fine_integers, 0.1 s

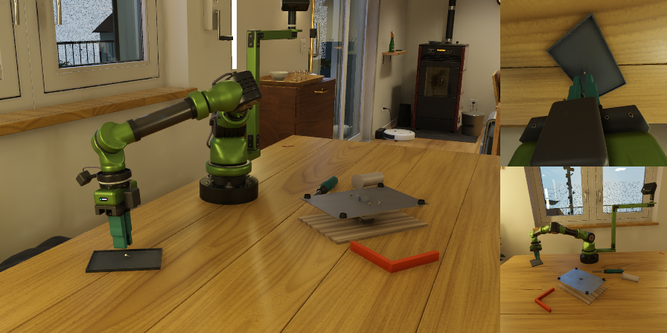R 5 -477 798, 7 2 -100, 16 -99 0, 10. Camera 716 -1305 1244, -43 87 -26, 90 45 1
462,-47662,79799,-31202,-2442,-1073,999

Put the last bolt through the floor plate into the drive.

327,-47839,78799,-31210,-2445,-1069,999
